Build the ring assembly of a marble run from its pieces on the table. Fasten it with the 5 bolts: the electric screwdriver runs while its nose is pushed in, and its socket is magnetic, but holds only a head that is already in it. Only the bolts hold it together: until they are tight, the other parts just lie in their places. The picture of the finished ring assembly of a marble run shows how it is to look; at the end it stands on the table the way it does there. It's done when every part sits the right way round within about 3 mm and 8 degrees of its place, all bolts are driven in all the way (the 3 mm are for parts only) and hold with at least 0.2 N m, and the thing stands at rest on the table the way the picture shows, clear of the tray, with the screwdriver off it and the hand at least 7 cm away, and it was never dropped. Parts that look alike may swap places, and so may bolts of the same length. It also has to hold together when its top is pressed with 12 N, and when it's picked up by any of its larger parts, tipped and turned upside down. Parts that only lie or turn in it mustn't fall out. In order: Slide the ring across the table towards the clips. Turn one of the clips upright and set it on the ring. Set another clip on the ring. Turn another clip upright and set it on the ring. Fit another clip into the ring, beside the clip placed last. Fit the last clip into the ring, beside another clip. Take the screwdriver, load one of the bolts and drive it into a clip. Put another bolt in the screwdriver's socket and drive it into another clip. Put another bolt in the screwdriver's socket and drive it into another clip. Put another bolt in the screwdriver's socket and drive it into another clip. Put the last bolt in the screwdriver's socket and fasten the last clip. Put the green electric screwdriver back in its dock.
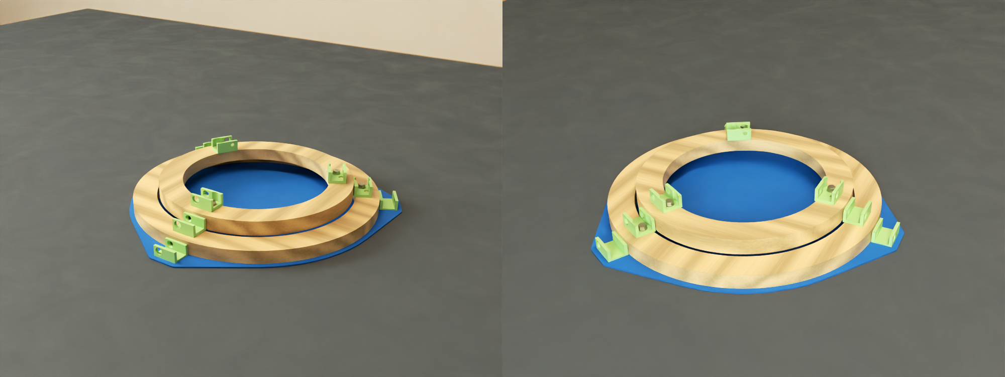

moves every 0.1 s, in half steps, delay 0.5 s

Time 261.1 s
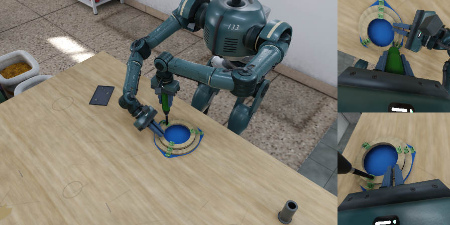C546 R481744454568563462451500413007e456692546 L487711470499600499413500550033e554656435

L500478500
R500508503 L500462500
R500504503 L500456500
R498492504 L499454499
R494480508503498503500 L500452500
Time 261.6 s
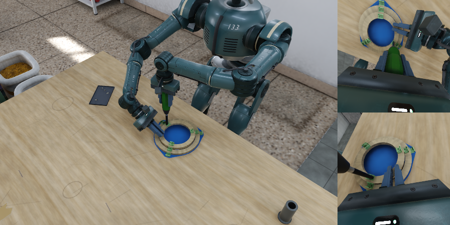C546 R481744454568563462451500413007e456693546 L487711470499600499413500550033e554655435

R482468522504494507500 L499458501
R465466539505490512500 L500470500
R444472560507486517500 L500486500
R429478576510482520500
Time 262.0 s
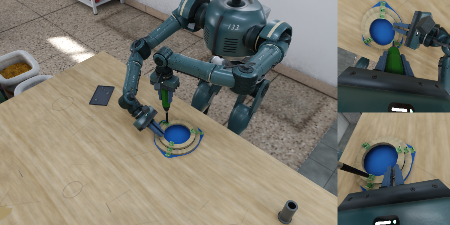C546 R481744454568563462451500413007e456692547 L487704470500600500413500550033e554651436

R421488586510478523500
R418498589510478523500
R418504589510478526500
R415506588508478527500
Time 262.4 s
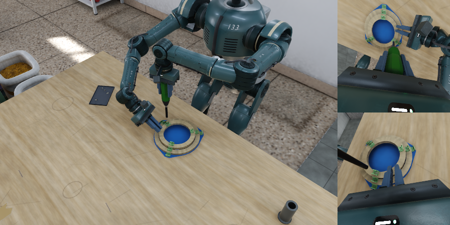C546 R476738460565569468456499410007e451686552 L487697470500600500413500550033e554648436

R417506587507478526500
R413504588507478526500
R416502586505478527500e489470547
R415500588503478527500
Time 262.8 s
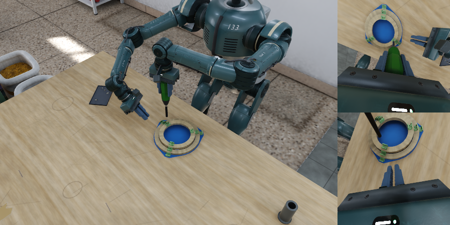C546 R459736478556581482469500405007e446680561 L487696470500600500413500550033e554648436

R414500587503478527500
R414502587503478527500
R416506583500478527500
R416510583500480527500
